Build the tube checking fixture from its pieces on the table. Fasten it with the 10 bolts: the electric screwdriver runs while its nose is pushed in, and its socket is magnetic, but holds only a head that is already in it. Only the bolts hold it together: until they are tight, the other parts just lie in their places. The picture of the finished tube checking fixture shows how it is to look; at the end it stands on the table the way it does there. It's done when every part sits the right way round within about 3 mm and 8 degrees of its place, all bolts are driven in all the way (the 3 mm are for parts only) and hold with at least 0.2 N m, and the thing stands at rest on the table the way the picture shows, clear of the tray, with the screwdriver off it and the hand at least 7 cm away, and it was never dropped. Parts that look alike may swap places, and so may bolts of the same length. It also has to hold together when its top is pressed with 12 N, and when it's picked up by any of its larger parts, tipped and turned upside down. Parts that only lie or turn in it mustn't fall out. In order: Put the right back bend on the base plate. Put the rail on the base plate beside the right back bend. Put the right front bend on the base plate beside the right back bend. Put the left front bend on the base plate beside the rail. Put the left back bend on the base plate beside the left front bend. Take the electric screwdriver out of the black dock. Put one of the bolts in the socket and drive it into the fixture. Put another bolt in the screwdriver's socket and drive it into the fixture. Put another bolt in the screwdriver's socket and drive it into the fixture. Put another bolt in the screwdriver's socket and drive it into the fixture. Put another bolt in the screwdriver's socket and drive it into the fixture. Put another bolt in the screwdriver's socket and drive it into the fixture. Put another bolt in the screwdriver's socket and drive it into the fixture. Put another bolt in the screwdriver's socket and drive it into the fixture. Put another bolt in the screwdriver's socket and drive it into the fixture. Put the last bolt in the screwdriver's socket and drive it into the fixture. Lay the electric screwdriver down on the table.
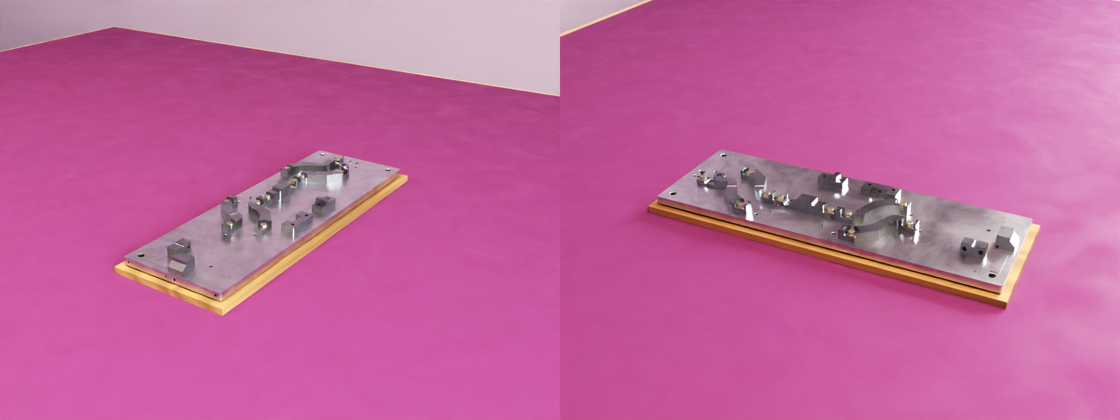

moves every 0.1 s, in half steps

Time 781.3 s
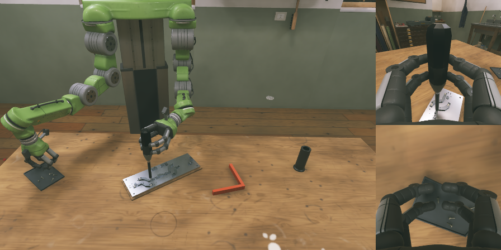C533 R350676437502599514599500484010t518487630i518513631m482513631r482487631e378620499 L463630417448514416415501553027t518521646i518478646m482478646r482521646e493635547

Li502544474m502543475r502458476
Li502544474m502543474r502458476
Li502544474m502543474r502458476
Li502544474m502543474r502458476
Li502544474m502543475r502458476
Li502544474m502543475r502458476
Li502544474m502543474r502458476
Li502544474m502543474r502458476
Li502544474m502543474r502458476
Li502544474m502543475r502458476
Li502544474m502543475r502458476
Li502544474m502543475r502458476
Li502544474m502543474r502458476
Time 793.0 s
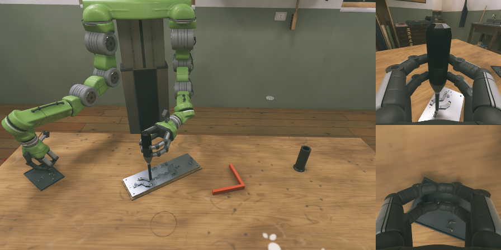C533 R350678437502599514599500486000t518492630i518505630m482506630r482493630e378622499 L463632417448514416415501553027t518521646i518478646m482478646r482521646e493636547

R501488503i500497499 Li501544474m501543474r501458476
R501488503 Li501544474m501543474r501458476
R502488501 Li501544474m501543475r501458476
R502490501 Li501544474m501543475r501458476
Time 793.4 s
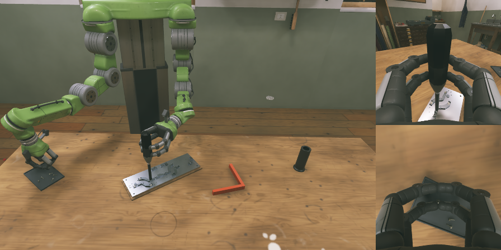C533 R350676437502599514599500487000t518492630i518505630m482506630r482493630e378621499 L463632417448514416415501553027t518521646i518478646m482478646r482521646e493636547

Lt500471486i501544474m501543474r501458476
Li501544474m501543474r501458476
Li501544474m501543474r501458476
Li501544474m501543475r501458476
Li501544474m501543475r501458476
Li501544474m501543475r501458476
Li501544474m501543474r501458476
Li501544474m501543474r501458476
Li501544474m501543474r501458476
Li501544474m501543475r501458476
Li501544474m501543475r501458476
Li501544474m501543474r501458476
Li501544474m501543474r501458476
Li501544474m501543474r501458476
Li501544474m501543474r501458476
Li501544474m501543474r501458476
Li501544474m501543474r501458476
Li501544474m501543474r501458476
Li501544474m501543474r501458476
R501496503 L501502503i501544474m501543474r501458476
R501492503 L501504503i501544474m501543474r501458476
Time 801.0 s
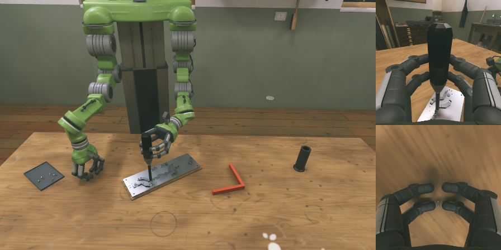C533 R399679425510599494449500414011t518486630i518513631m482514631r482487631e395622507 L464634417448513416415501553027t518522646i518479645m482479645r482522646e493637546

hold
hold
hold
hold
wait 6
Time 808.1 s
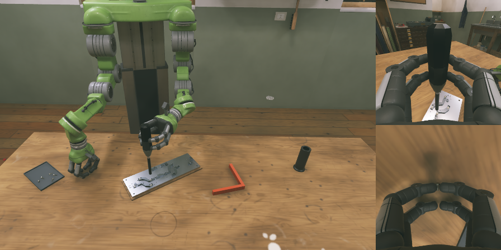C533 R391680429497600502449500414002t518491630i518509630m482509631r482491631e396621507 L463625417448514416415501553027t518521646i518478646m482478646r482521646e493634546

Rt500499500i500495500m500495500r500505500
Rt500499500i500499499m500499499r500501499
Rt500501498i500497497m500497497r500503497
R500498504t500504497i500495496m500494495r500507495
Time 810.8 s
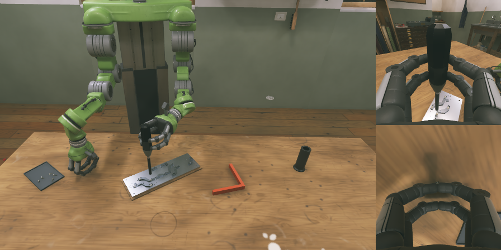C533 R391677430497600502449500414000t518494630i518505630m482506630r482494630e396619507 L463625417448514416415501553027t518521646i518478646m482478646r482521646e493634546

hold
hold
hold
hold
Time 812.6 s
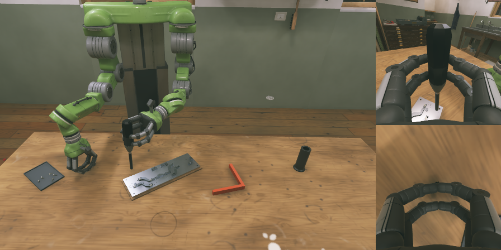C533 R392676429516598490450500414000t518494630i518505630m482506630r482494630e393623513 L445621419440513421420493560027t518521646i518478646m482478646r482521646e490633544

R501492503481500469500e489516528 L403474515505512513500
R500496504481500469500 L403482515506514511500
R500492500479502469500 L406478512504514511500
R500490500481502469500 L413480513504512511500
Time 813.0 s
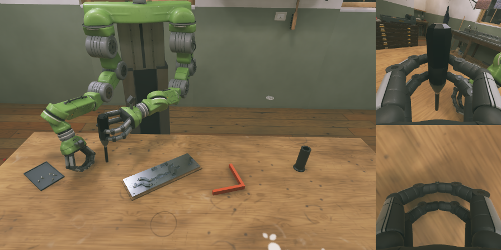C533 R392674429538590477449499414000t518494630i518505630m482506630r482494630e391626519 L423617421432511428427484566027t518521646i518478646m482478646r482521645e486630540

R501492503481500469500 L424488513504510511500
R501492503479500469500 L438494511502508510500m500542476
R503494503481500469500 L454500510501508507500i500543476
R504494502481500469500 L465504508502506505500
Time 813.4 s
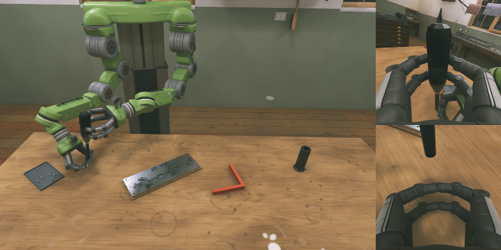C533 R393672428557574465449499414000t518494630i518505630m482506630r482494630e389629523 L409616423427507433433477571027t518521646i518478646m482478646r482521645e482630537

R504494502481500469500 L481508507
R502494501479500469500 L493510506
R502494501479500469500 L500508504
R502494501481500469500 L501504503
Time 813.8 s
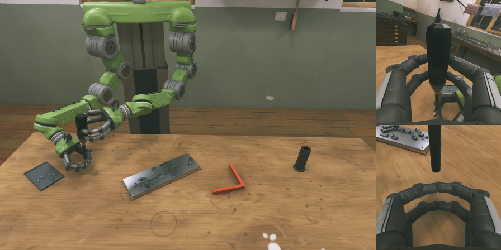C533 R394670428572553456448499414000t518494630i518505630m482506630r482494630e388632525 L406618424426507433434476571027t518521646i518478646m482478646r482521645e482631536

R501494503482500472500
R503496503483500475500
R504496502486500478500
R504496502490500484500 L503498503
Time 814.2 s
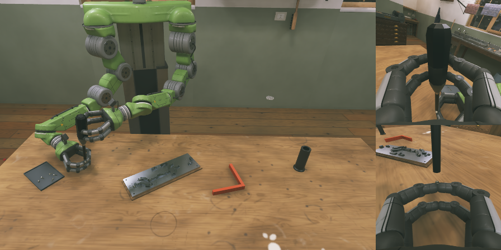C533 R394669427581533451448499414000t518494630i518505630m482506630r482494630e387634524 L406619424426507433434476571027t518521646i518478646m482478646r482521645e481631536

R502496501492500488500
R501498503495500491500 Lr500458474
R501496503495500496500
hold
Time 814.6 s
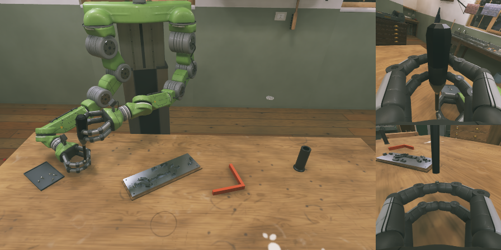C533 R394668427583525450448499414000t518494630i518505630m482506630r482494630e386635524 L406619424426507433434476571027t518521646i518478646m482478646r482521645e482631536

hold
hold
hold
hold
hold
hold
hold
hold
hold
hold
hold
hold
hold
hold
hold
hold
hold
hold
Lt500470485
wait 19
R504496502
R506490501
R506486501
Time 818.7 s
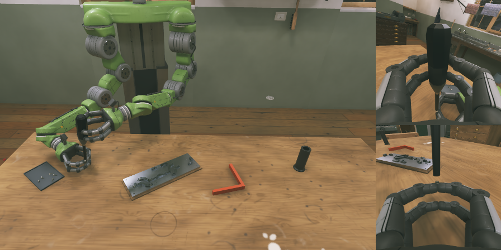C533 R395667427583525450448499415000t518494630i518505630m482506630r482494630e386635524 L406619424426507433434476571027t518521646i518478646m482478646r482521645e482631536

R505484502 Li499543475
R504486502 Li499543475r499458474
R504488502
R504488502 Lm499543476
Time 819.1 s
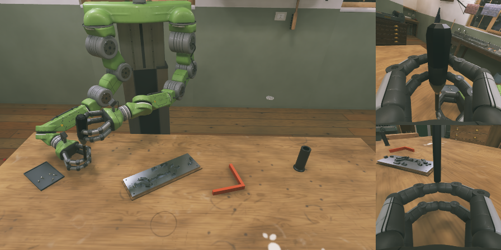C533 R396665427583525450448499415000t518494630i518505630m482506630r482494630e387635524 L406619424426507433434476571027t518521646i518478646m482478646r482521645e482631536

R504488502 Lm499543476
R504486502 Lm499543476
R504486500 Lr499458475
R503488499 Lm499542476r499458475
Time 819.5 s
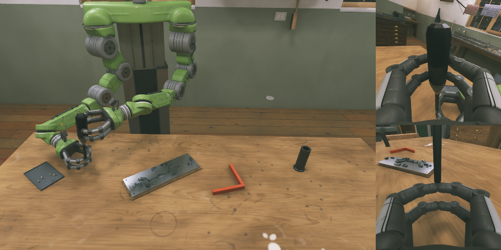C533 R396664427583525450448499414000t518494630i518505630m482506630r482494630e387634525 L406618424426507433434476571027t518521646i518478646m482478646r482521645e482631536

Lm499542476r499458475
R502492501 Lm499542476r499458475
Lt501471486i499544475m499542476r499458475
R501496503 Li499544475m499542476r499458475
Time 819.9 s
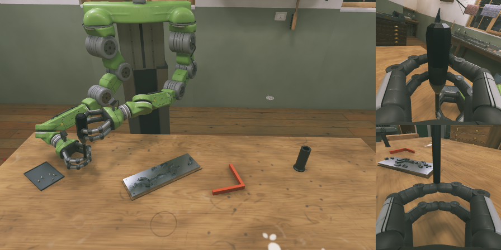C533 R396663427583525450448499414000t518494630i518505630m482506630r482494630e387634525 L406618424426507433434476571027t519521646i518478646m482478646r482521645e482631536

R499500502 Li499543475m499542476r499458475
R499502502 Li499544475m499542476r499458475
R499502502 Li499544475m499542476r499458475
R501502503 Li499544475m499542476
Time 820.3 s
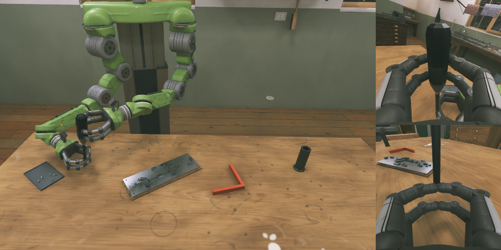C533 R396664427583525450448499414000t518494630i518505630m482506630r482494630e387634524 L406618424426507433434476571027t519521646i518478646m482478646r482521645e482631536

Li499544475m499542476
L501500503i499544475m499542476
R501496503
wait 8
R501498503
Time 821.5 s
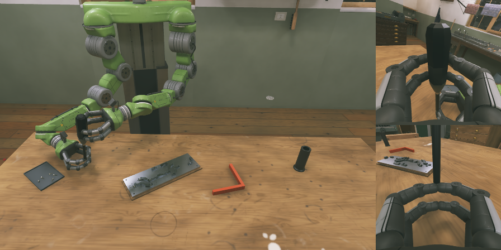C533 R396665427583525450448499414000t518494630i518505630m482506630r482494630e387635524 L406619424426507433434476571027t519521646i518478646m482478646r482521645e482631536

R501502503
R501504503
R500510504
R498514505 Lt500471486
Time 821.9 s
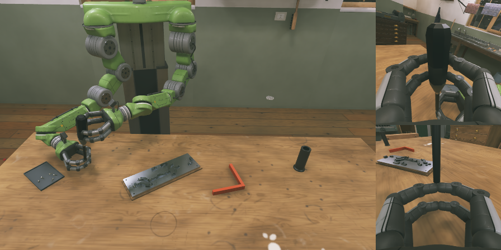C533 R395666427583525449448499414000t518494630i518505630m482506630r482494630e387635524 L406619424426507433434476571027t519521646i518478646m482478646r482521645e482631536

R498516505
R498512504i500496498
R500508504m500495498r500505498
hold
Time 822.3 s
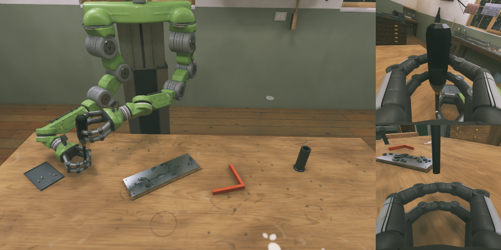C533 R395669427583525450448499414000t518494630i518505630m482506630r482494630e386636524 L406619424426507433434476571027t519521646i518478646m482478646r482521645e482631536

hold
hold
hold
hold
hold
hold
hold
hold
hold
hold
Lt500471486
hold
hold
Lm500543475
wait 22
Li500544474
hold
hold
Rr500506497
R504492500i500495497m500494497
R505484498
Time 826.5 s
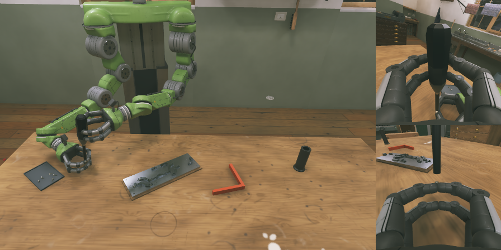C533 R395668427583525450448499414000t518494630i518505630m482506631r482494631e386636524 L406619424426507433434476571027t519521646i518478646m482478646r482521645e482631536

R504482500
R504486502
R504488502
R504488502
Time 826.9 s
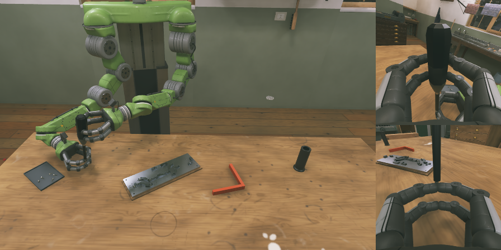C533 R396665427583525450448499415000t518494630i518505630m482506631r482494631e387635524 L406619424426507433434476571027t519521646i518478646m482478646r482521645e482631536

R504488500
R504486500
R503484499
R502484501 Lr501459476
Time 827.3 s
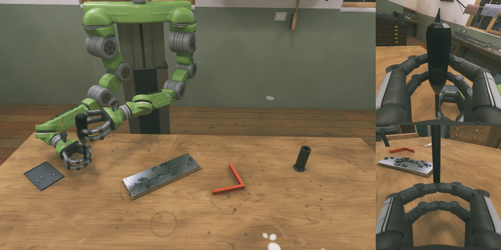C533 R396664426583525450448499414000t518494630i518505630m482506631r482494631e387634524 L406618423426507433434476571027t519521646i518478646m482478646r482521645e481631536

hold
R502490501
hold
hold
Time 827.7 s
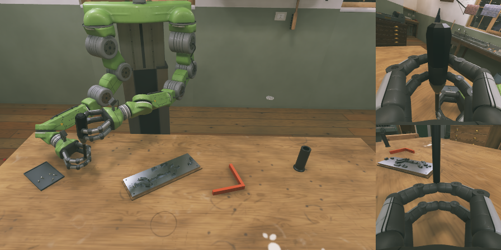C533 R396663426583525450448499414000t518494630i518505630m482506631r482494631e387634524 L406618423426507433434476571027t519521646i518478646m482478646r482521645e482631536

R502496501
R501500503
R501504503
R499504502 Li501544474m501543475
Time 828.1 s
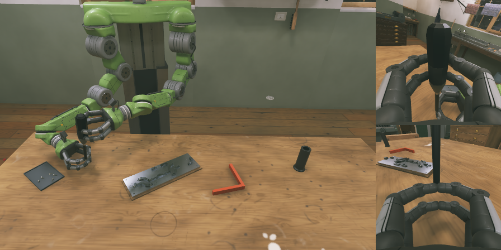C533 R396664427583525450448499414000t518493630i518504630m482506631r482494631e387635524 L406618424426507433434476571027t519521646i518478646m482478646r482521645e482631536

Li501544474m501543475r501459476
Ri500496498 Li501544474m501543475
R503498503 Li501544474m501543475
Li501544474m501543475r501459476
Li501544474m501543475r501459476
Li501544474m501543475r501459476
Li501544474m501543475r501459476
Li501544474m501543475r501459476
Ri500497498m500495497r500505497 Li501544474m501543475r501459476
Rt500499499i500502499m500500498r500500498 Li501544474m501543475r501459476
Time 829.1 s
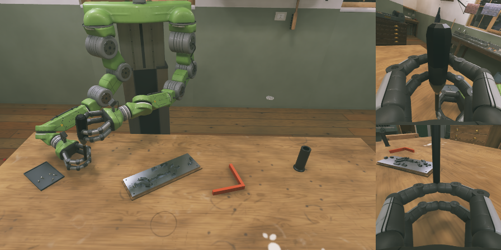C533 R396664427583525450448499414000t518493630i518504630m482506631r482494631e387635524 L406619424426507433434476571027t519521646i518478646m482478646r482521645e482631536

Rt500496500i500506501m500504500r500496500 Li501544474m501543475r501459476
Rt500495500i500507501m500506500r500495500 Li501544474m501543475r501459476
Rt500496501i500507502 Li501544474m501543475r501459476
Ri500506501m500503500 Li501544474m501543475r501459476
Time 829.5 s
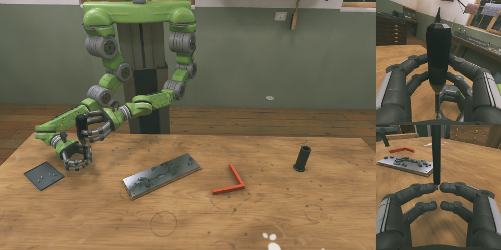C533 R396664427583525450448499414006t518489630i518511630m482511631r482489631e387635524 L406619424426507433434476571027t519521646i518478646m482478646r482521645e482631536

Ri500503501 Li501544474m501543475r501458476
Ri500501500 Li501544474m501543475r501458476
Ri500499500 Li501544474m501543475r501459476
R501500503 Li501544474m501543475r501459476
Li501544474m501543475r501459476
R501502503 Li501544474m501543475r501458476
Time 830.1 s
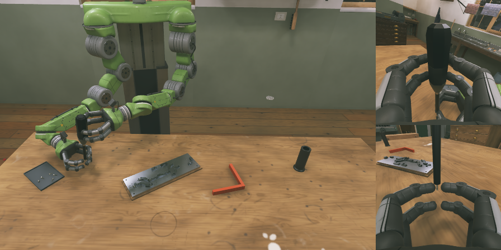C533 R396665427583525450448499414008t518488631i518512631m482512630r482489631e387635524 L406619424426507433434476571027t519521646i518478646m482478646r482521645e482631536

R500506504 Li501544474m501543475r501458476
R498510504 Li501544474m501543475r501459476
R498514505 Li501544474m501543475r501459476
R498518505 Li501544474m501543475r501459476
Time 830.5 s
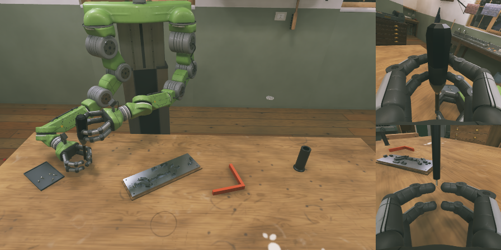C533 R395667427583525450448499414008t518488631i518512631m482512630r482489631e386635524 L406619424426507433434476571027t519521646i518478646m482478646r482521645e482631536

R498514504 Li501544474m501543475r501459476
Li501544474m501543475r501459476
R501498503 Li501544474m501543475r501459476
Li501544474m501543475r501459476
Li501544474m501543475r501459476
Li501544474m501543475r501459476
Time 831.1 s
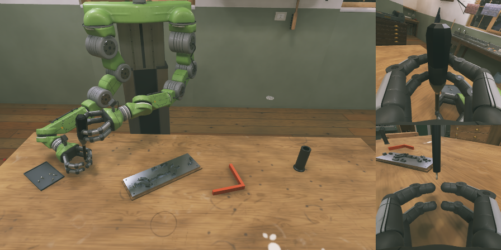C533 R395669427583525450448499414008t518488631i518512631m482512630r482489631e386636524 L406619424426507433434476571027t519521646i518478646m482478646r482521645e482631536

Li501544474m501543475r501459476
Li501544474m501543475r501459476
Lt499471486i501544474m501543475r501459476
Li501544474m501543475r501459476
Lt500471486i501544474m501543475r501459476
Li501544474m501543475r501459476
Li501544474m501543475r501459476
Li501544474m501543475r501459476
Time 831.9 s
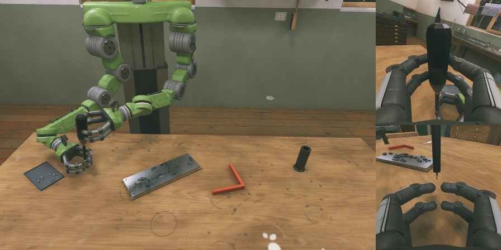C533 R395669427583525450448499414008t518488631i518512631m482512630r482489631e386636524 L406619424426507433434476571027t518521646i518478646m482478646r482521645e482631536

Li501544474m501543475r501459476
Li501544474m501543475r501459476
Li501544474m501543475r501459476
Li501544474m501543475r501459476
Li501544474m501543475r501459476
Li501544474m501543475r501459476
Li501544474m501543475r501459476
Li501544474m501543475r501459476
Li501544474m501543475r501459476
Li501544474m501543475r501459476
Li501544474m501543475r501459476
Li501544474m501543475r501459476
Li501544474m501543475r501459476
Li501544474m501543475r501459476
Li501544474m501543475r501459477
Li501544474m501543475r501459477
Li501544474m501543475r501459477
Li501544474m501543475r501459476
Li501544474m501543475r501459476
Li501544474m501543475r501459477
Li501544474m501543475r501459477
Li501544474m501543475r501459477
Li501544474m501543475r501459477
Li501544474m501543475r501459477
Li501544474m501543475r501459477
Li501544474m501543475r501459477
Li501544474m501543475r501459477
Li501544474m501543475r501459477
Li501544474m501543475r501459477
Li501544474m501543475r501459477
Li501544474m501543475r501459477
Li501544474m501543475r501459477
Li501544474m501543475r501459477
Li501544474m501543475r501459477
Li501544474m501543475r501459477
Li501544474m501543475r501459477
Li501544474m501543475r501459477
Li501544474m501543475r501459477
Li501544474m501543475r501459477
Li501544474m501543475r501459477
Lm501543474
Lm501543474
Lm501543474
Li501544474m501543475r501459477
Li501544474m501543475r501459477
hold
Lm501543474
Lm501543474
Lm501543474
hold
hold
hold
hold
hold
hold
hold
hold
hold
hold
hold
hold
hold
hold
Lr501459477
Lr501459477
Lr501459477
Lr501459477
Lr501459477
hold
hold
hold
hold
hold
hold
hold
hold
hold
Li501544473
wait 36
R501494503 L505494502
R499488502r500499500 L510494502
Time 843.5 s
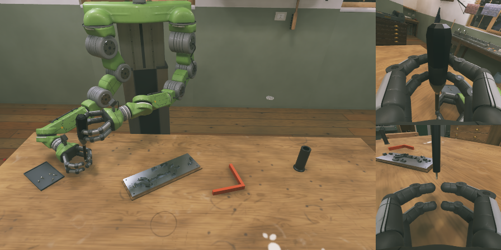C533 R395668427583525450448499414008t518488631i518512631m482512630r482489631e386636524 L406619424426507433434476571027t518521646i518478646m482478646r482521646e482631536

R494482499505502504500 L523494502499498497500
R488478497512504508500 L541496501498496495500
R477476494520506514500t500499500i500501500m500501500r500499500 L563496498494492493500
R464480488529510522500 L586500495495490491500
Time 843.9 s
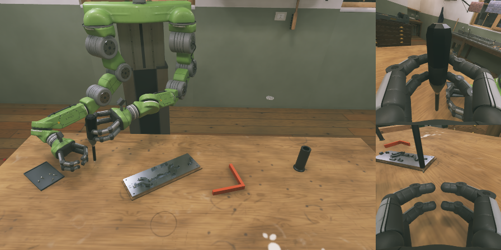C533 R390665426578537450445504417008t518488631i518512631m482512630r482488631e386633523 L417619423429509430430481569027t518521646i518478646m482478646r482521646e484631539

R450486479537514530500m500502500r500499500 L599504495494488489500
R442494473545520536500m500501500 L606508494494486489500
R435500473547526541500t500499500i500501500m500501500r500499500 L605508491494486489500
R433504474546530543500 L603508490492486488500
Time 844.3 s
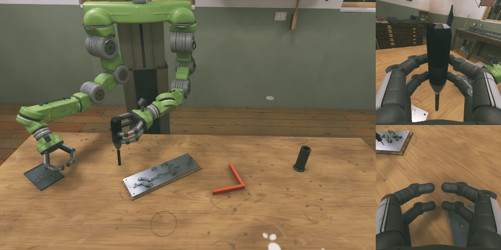C533 R376666420556571457430512429010t518487631i518513631m482513631r482487631e382626516 L440621421437512423422490562027t518521646i518478646m482478645r482521646e489633544

R435504475542532543500t500498500i500502500m500501500r500499500 L603510492492486488500
R435502475538534546500t500499500i500501500r500499500 L601512491493488490500
R434502476536536547500 L590514491493488490500
R436506475531536547500 L576518493495490491500
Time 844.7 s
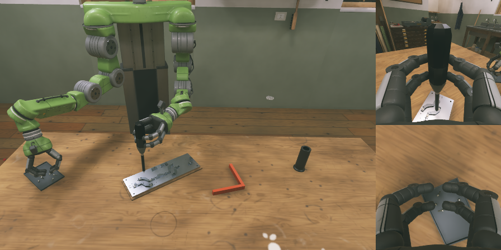C533 R360668415519594471412503452012t518486631i518514631m482514631r482486631e381620506 L460624419445513417417499555027t518521646i518478646m482478645r482521646e492635547

R448512479525530542500 L554518496496492494500
R459520484517524534500 L533518500
R474524490511518525500 L514516502
R485524495504510515500 L505512502
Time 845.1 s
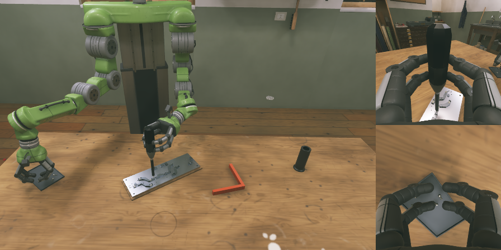C533 R351672412495598481406489467012t518486631i518514631m482514631r482486631e382618497 L466629419447513416415501553027t518521646i518478646m482478645r482521646e493637548

R496520500501504507500 L503504503
R499514502
R501508503 L501498503
hold
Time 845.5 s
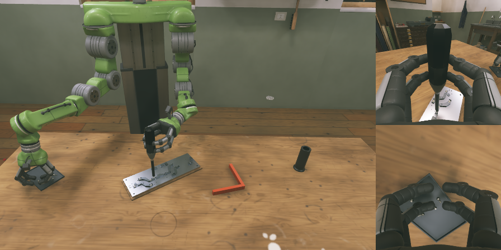C533 R350675412493598482406487468012t518486631i518514631m482514631r482486631e382619497 L466629419447513416415501553027t518521646i518478646m482478645r482521646e493637548

hold
L501496503
hold
hold
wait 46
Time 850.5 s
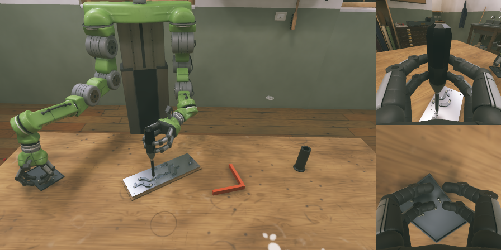C533 R350675412493598482406487468012t518486631i518514631m482514631r482486631e382620497 L466629419447513416415501553027t518521646i518478646m482478645r482521646e493637548

hold
hold
hold
hold
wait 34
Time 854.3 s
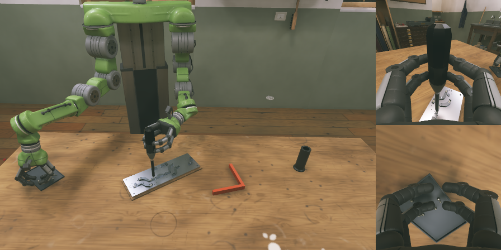C533 R350675412493598482406487468012t518486631i518514631m482514631r482486631e382620497 L466629419447513416415501553027t518521646i518478646m482478645r482521646e493637548

hold
hold
hold
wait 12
R501500503t500501500i500499500 L501498503
